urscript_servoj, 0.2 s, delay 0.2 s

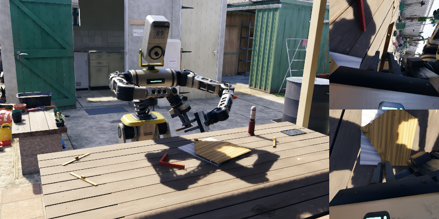R joints 89 13 -96 119 -120 68 -17, 350 93 149, 31 39 -87, 70 53 49, 10. L joints 78 38 -95 81 -31 76 -24, 394 53 151, -53 -73 -43, -46 -18 87, 26. Torso joints 370. Base. Camera 1764 -756 666, -87 43 -25, 44 90 3
servoj([1.5600, 0.2274, -1.6841, 2.0756, -2.0923, 1.1896, -0.2924]) # right
rq_move(232) # right
servoj([1.3661, 0.6564, -1.6603, 1.4176, -0.5439, 1.3322, -0.4163]) # left
rq_move(195) # left
set_torso([0.370])
set_base([0.000, 0.000, 0.0000])

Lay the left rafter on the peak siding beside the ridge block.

rq_move(190) # right
rq_move(254) # left
set_base([0.000, 0.000, -0.0004])
